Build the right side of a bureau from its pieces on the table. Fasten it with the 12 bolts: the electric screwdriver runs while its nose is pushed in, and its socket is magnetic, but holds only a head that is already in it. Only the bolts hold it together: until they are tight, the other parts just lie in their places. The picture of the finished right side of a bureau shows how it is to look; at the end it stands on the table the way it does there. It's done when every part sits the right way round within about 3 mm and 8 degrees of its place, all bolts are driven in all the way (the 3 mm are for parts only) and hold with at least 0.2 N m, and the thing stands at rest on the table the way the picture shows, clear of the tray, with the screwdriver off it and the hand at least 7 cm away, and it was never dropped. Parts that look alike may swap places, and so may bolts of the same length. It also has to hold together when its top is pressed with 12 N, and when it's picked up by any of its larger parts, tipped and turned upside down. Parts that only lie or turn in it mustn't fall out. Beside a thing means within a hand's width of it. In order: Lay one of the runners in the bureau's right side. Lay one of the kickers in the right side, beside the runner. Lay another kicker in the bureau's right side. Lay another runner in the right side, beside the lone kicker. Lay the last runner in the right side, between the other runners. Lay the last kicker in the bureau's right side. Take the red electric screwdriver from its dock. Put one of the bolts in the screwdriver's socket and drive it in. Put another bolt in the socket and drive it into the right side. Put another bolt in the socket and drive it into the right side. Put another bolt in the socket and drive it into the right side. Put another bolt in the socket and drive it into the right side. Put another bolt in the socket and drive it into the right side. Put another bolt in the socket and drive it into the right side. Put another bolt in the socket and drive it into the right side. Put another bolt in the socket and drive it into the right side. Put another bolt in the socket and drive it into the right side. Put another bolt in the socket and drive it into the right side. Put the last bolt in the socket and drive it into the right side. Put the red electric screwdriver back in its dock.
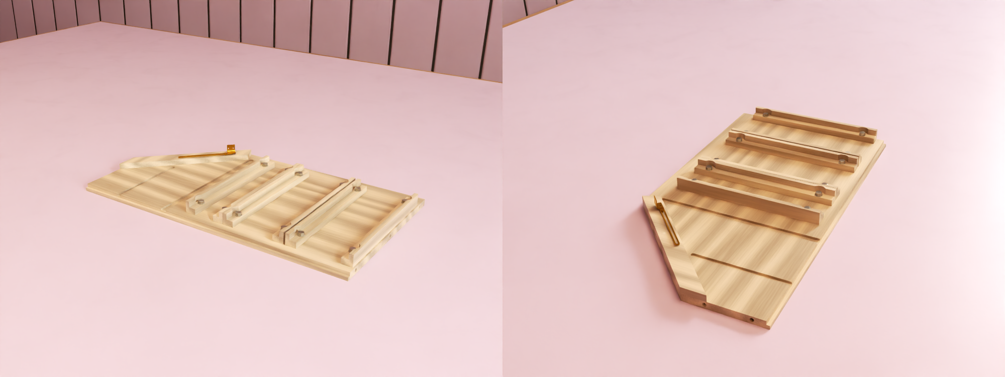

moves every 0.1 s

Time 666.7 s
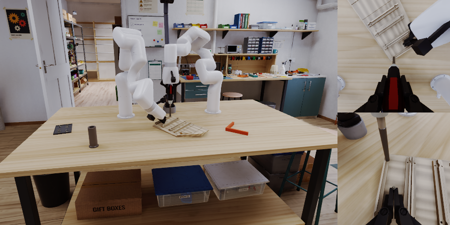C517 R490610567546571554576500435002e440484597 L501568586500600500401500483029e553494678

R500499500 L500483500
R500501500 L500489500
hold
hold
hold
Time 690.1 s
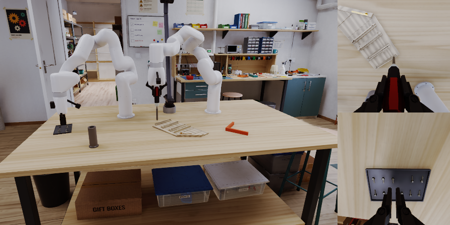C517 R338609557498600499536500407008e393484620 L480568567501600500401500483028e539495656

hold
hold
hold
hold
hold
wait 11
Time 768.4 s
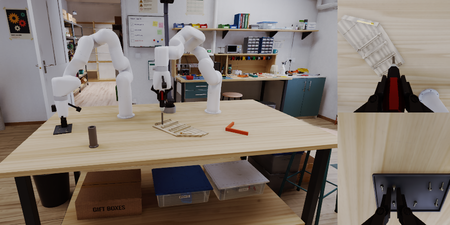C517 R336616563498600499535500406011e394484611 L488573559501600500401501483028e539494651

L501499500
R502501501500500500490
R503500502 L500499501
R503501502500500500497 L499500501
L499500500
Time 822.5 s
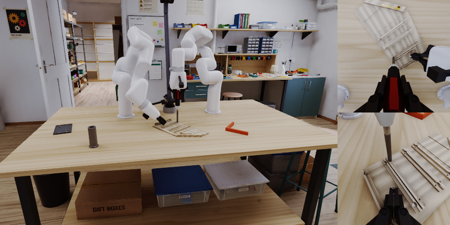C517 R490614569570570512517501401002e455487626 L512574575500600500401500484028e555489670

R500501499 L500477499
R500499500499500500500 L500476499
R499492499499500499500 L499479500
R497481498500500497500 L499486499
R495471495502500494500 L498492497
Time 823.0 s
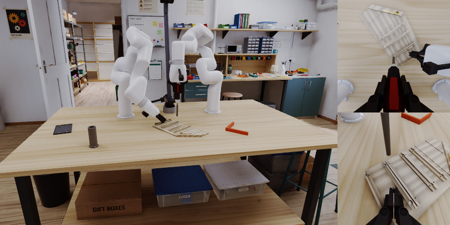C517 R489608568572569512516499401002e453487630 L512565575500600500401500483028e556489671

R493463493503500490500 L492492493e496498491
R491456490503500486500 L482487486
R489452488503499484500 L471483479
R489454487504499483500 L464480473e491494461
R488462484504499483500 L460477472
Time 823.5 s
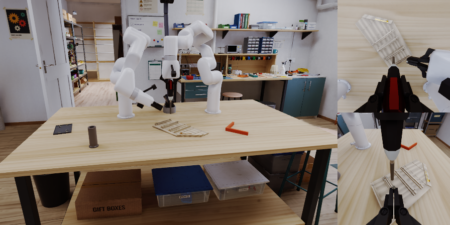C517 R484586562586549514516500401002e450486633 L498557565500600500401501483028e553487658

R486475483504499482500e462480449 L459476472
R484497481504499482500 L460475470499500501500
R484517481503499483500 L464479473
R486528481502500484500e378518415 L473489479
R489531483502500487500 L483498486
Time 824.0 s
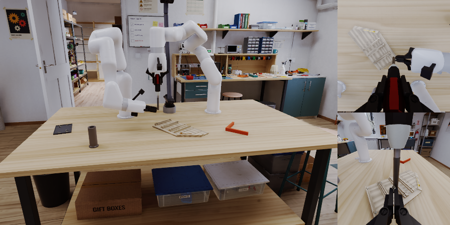C517 R476590552597519516517500401002e408483596 L481548552500600500401500483028e540493642

R495527488503500490500 L491503492
R502517493502500494500 L497504498
R506507497
R506501499
R504499500500500500500e504499498
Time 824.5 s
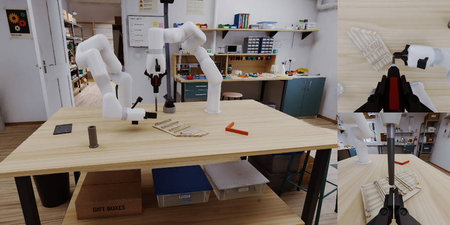C517 R478596550598511517517500401002e389496582 L480549551500600499401499483028e538495640

L500500501
hold
hold
hold
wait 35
L500500499
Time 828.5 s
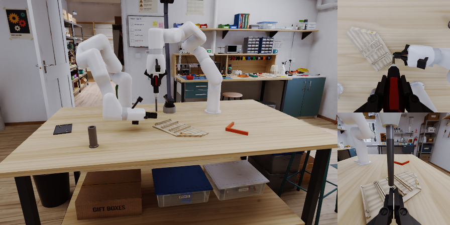C517 R478596550598511517517500401002e390496582 L480550551500600499401500483028e538495640

L501500498
L501502497
L501502497
L501503498
L500501499
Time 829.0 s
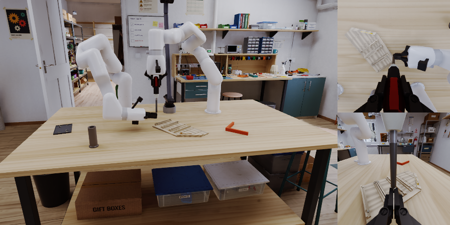C517 R478596550598511517517500401002e390496582 L480551550500600499401500483028e538495640

L500501499
L501500499
hold
L502500501
L500501502
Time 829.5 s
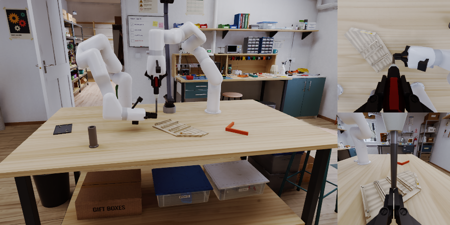C517 R478596550598511517517501401002e390496582 L480551550499600500401499483028e538495640

R500499500 L499501502
R500499500 L498501500
L498501499
R500499500500500499500 L500502499
L501503500
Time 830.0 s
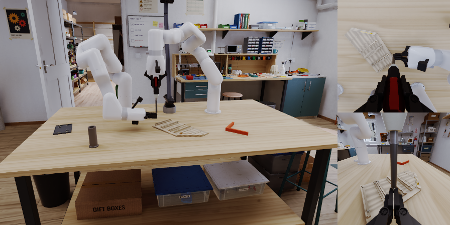C517 R477596550598511517517500401002e390496582 L480551550500600500401500483028e537496639

L502504500
L501506501
L501507500
L500507500
hold
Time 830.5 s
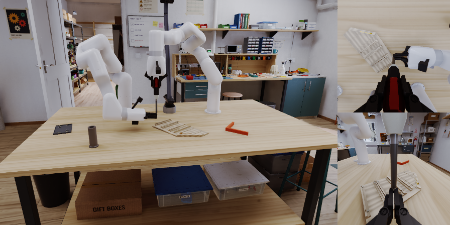C517 R478597550598511517517500401002e390496582 L480552550499600500401499483028e538495640

hold
L500501500
L501498500
L501498500
R500499500
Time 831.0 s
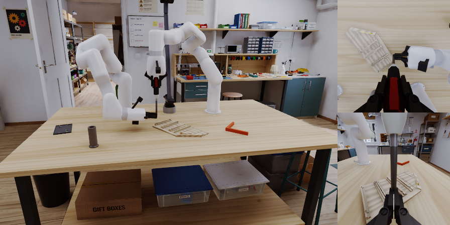C517 R478596550598510517517500401002e390496581 L480552550499600500401499483028e538495640

hold
hold
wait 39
R500500500500500500514
R500500500500500500503
hold
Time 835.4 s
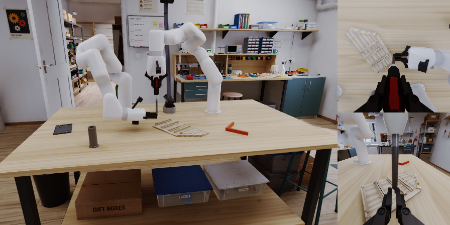C517 R478596550598510517517500401013e390496581 L480552549500600499401499483028e538495640

hold
R498500499
R494500499
R488501498 L501499500
R479502498503501502500 L506503502
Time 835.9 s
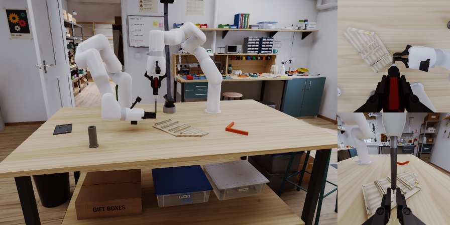C517 R475596550598510517517501401010e389496582 L480552550497600499401497484029e538495640

R470502497508502506500e504491511 L513510505
R461503496515503510500 L524520509
R457503497521504514500 L526527514
R456505501525505516500e517484517 L520527515
R455507500526506518500 L516526509
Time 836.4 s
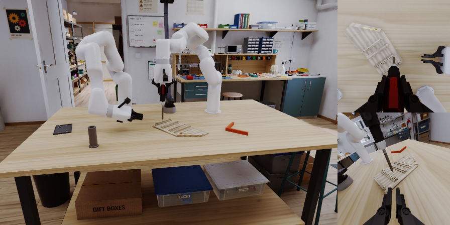C517 R454598549595527516505536407008e394489590 L490564555499600499401499483028e543491647

R454507500527508519500 L508518505
R454506500527509519500 L503512503
R454505500526511519500e512492511
R453505500525512519500
R453504499524513519500 L500499500
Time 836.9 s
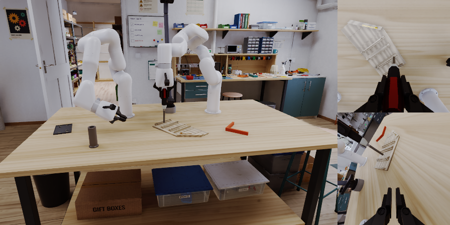C517 R429601549585550516470571437008e401485597 L491569556500600499401500483028e543491649

R453503498523515519500
R454503499522516518500
R453504499522517519500
R454505500521518519500e497499508
R453505500520520519500
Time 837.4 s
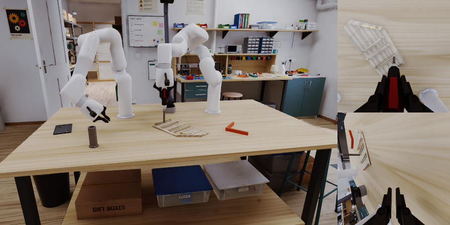C517 R405603549570570515432571483008e402483601 L491569556500600499401500483028e543491649

R453505501519522519500
R455504500518521518500
R454504500517523518500
R453505501515524519500
R454505501514525519500
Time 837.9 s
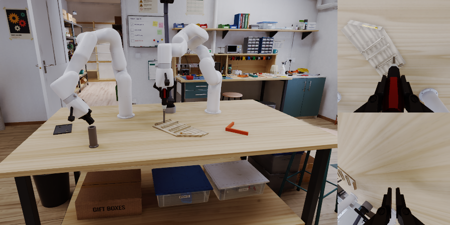C517 R380606549550585514417543535008e400483603 L491569556500600499401500483028e544491649

R453505500513526519500
R454505501512526518500
R454505501510527518500e490503505
R457504500508526517500
R460503499507524516500
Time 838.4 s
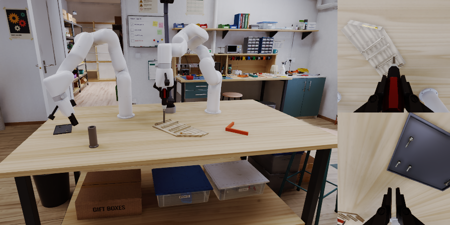C517 R356608550528595512436509577008e396484605 L491569556500600499401499483028e544491649

R470502498505518512500
R480502500503512508500
R491501499501505504500
R497500500500502502500e498500503
hold
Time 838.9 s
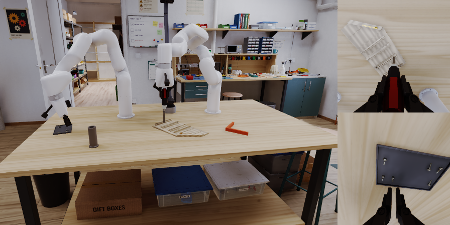C517 R348609550520597512449500586008e393485605 L491569556500600499401500483028e543491649

hold
hold
hold
hold
hold
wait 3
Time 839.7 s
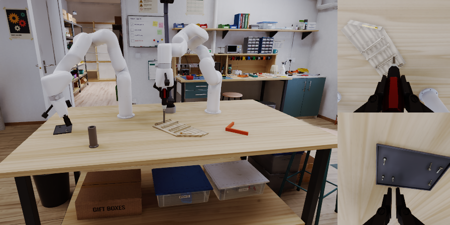C517 R349609550520597512449500586008e393485605 L491569556500600499401500483028e543491649

hold
hold
hold
hold
hold
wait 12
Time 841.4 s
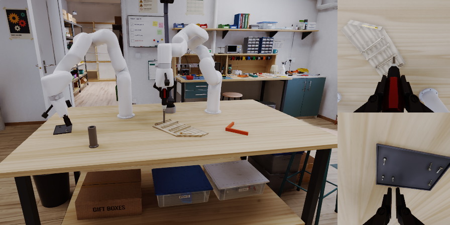C517 R349609550520597512449500586008e393485605 L491569556500600499401500483028e543491649

hold
hold
hold
hold
hold
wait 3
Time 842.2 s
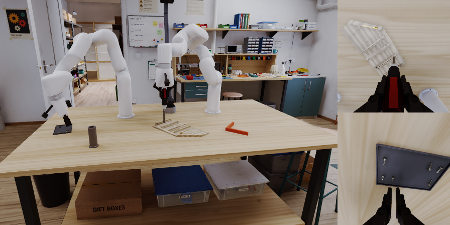C517 R349609550520597512449500586008e393485605 L491569556500600499401500483028e543491649

hold
hold
hold
hold
hold
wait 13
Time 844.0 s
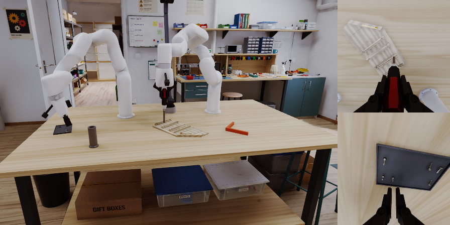C517 R349609550520597512449500586008e393485605 L491569556500600499401500483028e543491649

R500502499 L500500500
R501505499500502500500 L500501500
R501509499500504501500 L501503499
R500511500499505501500 L502505499
R500512499499504500500 L502506498
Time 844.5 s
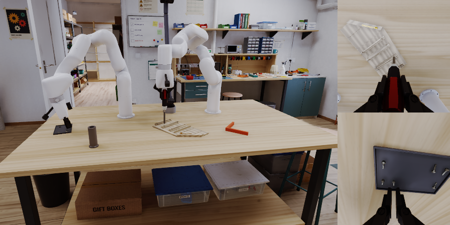C517 R349613549520597511454500589008e392486605 L492571556500600500401500483028e543491649

R499509500 L500505499
R500505499500501501503 L500503500
R500503499500500501503 L500502500
R501503500500500500503 L500501500
L499501499
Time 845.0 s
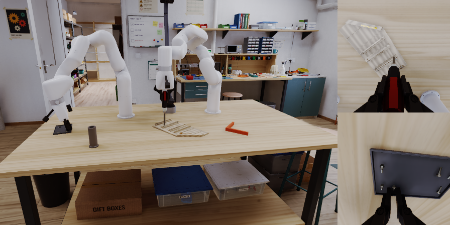C517 R349615549520597510455500589011e389487604 L492572556500600499401500483028e542492648

R499500500500500500497
R500501500 L500500500
R499501499 L501499500
R497501498500500501500 L501499501
R495501497499500502500 L500499502
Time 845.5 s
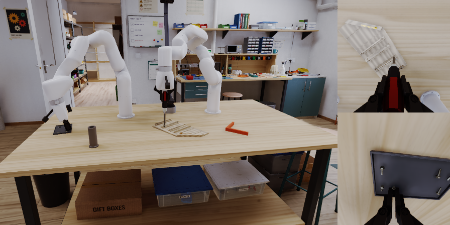C517 R348615548519598510455500589005e389488604 L492573556499600499401499483028e542492648

R494500497498500504500 L499499501
R495500498497500505500 L499500500
R498500499497500505500
R500501500497500506500 L500500499
R501502500495500509500 L501499500
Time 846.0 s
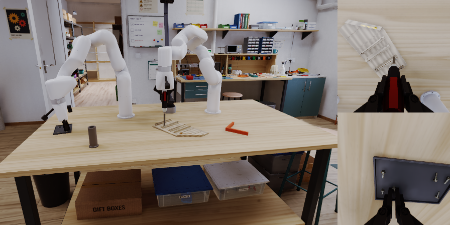C517 R346616548510599505455500589005e391486605 L492573556500600499401500483028e542492648

R501502501495500510500 L502499501
R501502501497500507500 L500499502
R501502500499500502494 L499500502
R500501500 L499501500
L500501499
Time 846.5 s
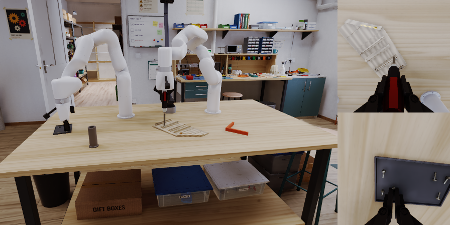C517 R347616548502600501455500589002e395485605 L492573556500600499401500483028e542492649

L500500499501500500500
L500499500
hold
hold
hold
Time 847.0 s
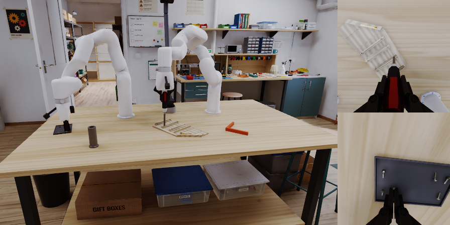C517 R347616548502600501455500589002e395485605 L492573556500600499401500484028e542492649

hold
hold
hold
hold
hold
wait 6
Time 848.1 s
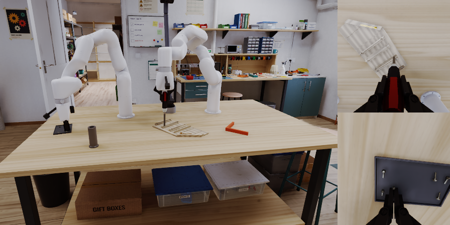C517 R347616548502600501455500589002e395485605 L492573556500600499401500483028e542492648

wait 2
R500500501 L500500500
R500497500 L500502500
R501491500 L500503501
R503484499500498500500 L500504501
R511481501500493498500 L500505501
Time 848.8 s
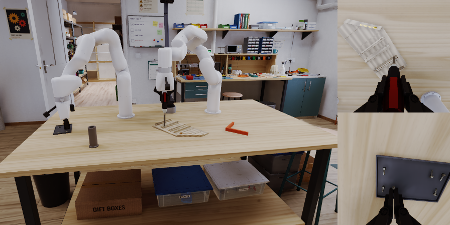C517 R347613548502600501454500589002e398483606 L492574556500600499401500483028e542492649

R524483502500486495500 L500507500
R537488503499478492500 L500507501
R547495505499472490500 L500506501
R554499506498468488500 L500507501
R556499506496467487500 L500506501
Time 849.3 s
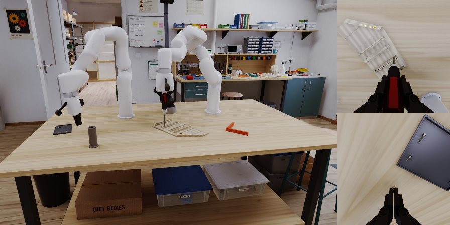C517 R367608550515599503423510562002e413480608 L492575555500600500401500483028e541493648

R555498505495467487500e526498503
R555498505494468487500
R555498505492468486500 L501506502
R555499505491468486500
R555500505490469486500e513500507 L500506501
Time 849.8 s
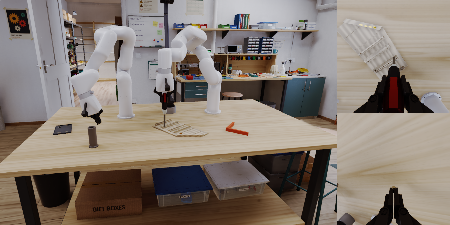C517 R397607553535594506406534506002e427479610 L492576556500600500401500483028e541492648

R555501506489470486500 L500506501
R557500506487470485500
R557499505486470485500
R555499505485472485500e504500508
R557500506483472485500
